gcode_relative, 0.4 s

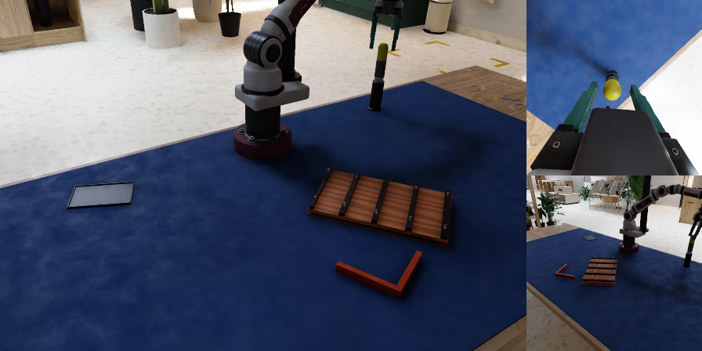R -37 474 221, 13 -16 -98, -77 -64 0, 58. Camera 1036 -634 653, -72 44 -53, 52 85 1

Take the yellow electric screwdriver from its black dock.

G91 G1 X1.8 Y1.8 Z-48.8
